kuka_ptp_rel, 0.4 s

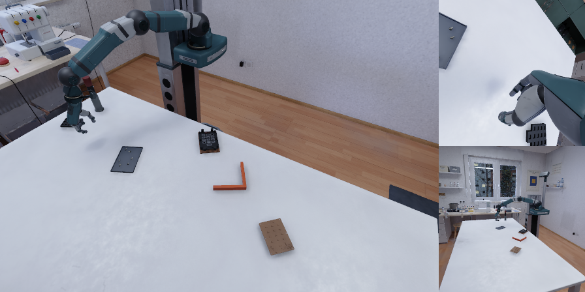R joints 105 71 46 50 -15, -115 -659 76, -5 42 -91, -4 -91 -42, 27, tips 15 18 124, 15 76 125, 6 44 74. Torso joints 641. Base. Camera 799 -1069 780, -34 61 -71, 86 50 2

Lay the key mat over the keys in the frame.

PTP_REL {A1 3.47, A2 -0.73, A3 1.96, A4 -4.72, A5 9.94}
GRIP(27.5)
